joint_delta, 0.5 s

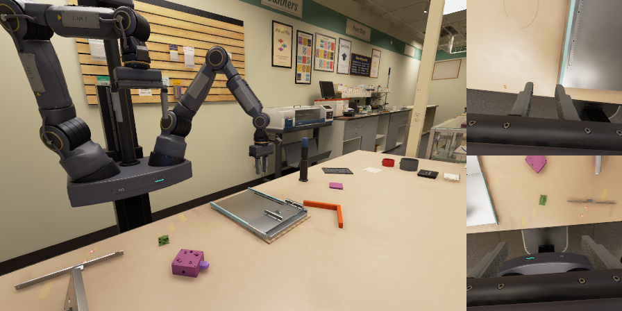R joints -43 21 -4 90 -14 82 43, 377 -17 1140, 0 -1 -100, 0 -100 1, 110. L joints 21 27 -24 106 -7 36 146, 352 465 867, -1 0 -100, 3 -100 0, 32. Torso joints 530. Base. Camera 997 -178 1163, -78 58 -24, 61 79 -4

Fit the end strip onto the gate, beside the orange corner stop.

R504494489525496483525460 B500500500
